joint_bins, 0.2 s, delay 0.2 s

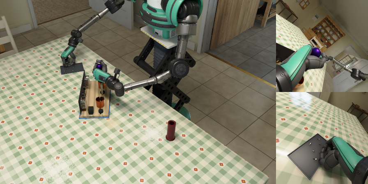R joints 14 53 -29 81 69 -33 5, 496 -345 -2, 0 28 -96, 100 2 0, 0, tips 18 38 106, 19 51 108, 7 44 68, -10 41 61, -21 40 55. L joints 20 21 -28 75 129 -65 -15, 431 0 197, -51 -86 8, -86 49 -13, 0, tips 36 -64 103, 20 -37 69, 5 -35 69, -9 -31 65, -21 -30 63. Torso joints 318. Base. Camera 989 1219 1069, -43 -64 -63, -83 56 -1

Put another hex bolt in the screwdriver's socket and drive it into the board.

128 131 129 132 132 125 126 0 128 128 128 128 128 128 128 128 128 128 128 128 128 128 128 128 130 128 133 128 130 132 0 128 128 128 128 128 128 128 128 128 128 128 128 128 128 128 128 128 128 128
